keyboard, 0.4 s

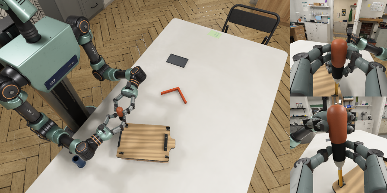R -171 872 461, 67 0 75, 75 0 -67, 22, tips 0 -19 145, 12 20 146, -12 20 146. L -164 822 472, -36 6 -93, -93 -1 36, 27, tips 0 23 145, 12 -22 146, -12 -21 146. Base. Camera 1088, -4 83 56, 100 5 0

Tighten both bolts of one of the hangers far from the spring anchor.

R> d1 f2 w3 x14 L> d1 f1 w3 x15
